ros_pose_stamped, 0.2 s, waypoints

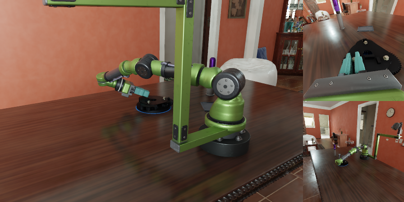R 489 11 816, -37 -85 -38, -93 37 6, 13. Camera -494 604 1175, 80 -51 -33, -54 -84 0
pose: {position: {x: 0.4888, y: 0.0112, z: 0.8163}, orientation: {x: 0.478, y: -0.678, z: 0.291, w: 0.477}}
gripper: {position: 0.0133}

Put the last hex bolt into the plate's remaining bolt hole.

pose: {position: {x: 0.4886, y: 0.0113, z: 0.8173}, orientation: {x: 0.481, y: -0.676, z: 0.294, w: 0.476}}
gripper: {position: 0.0283}
